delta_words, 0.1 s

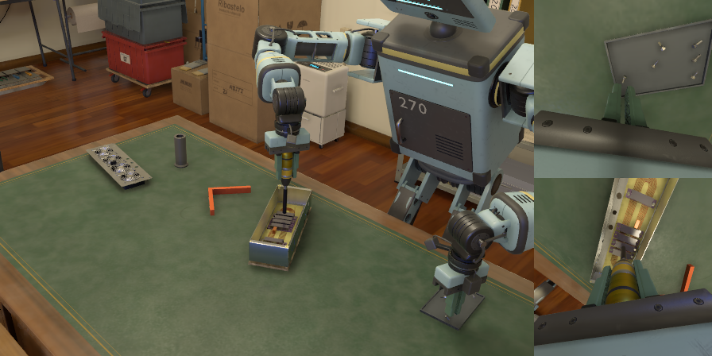R 67 749 1390, 1 100 -3, -95 0 -30, 32. L 435 878 1004, 0 100 0, 90 0 43, 8. Base. Camera 918, 1 48 88, 100 -2 0

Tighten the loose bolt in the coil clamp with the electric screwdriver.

R left 31 down 3 away 10 tipaway 0 close 32 L right 0 tipaway 0 open 10 B500500500
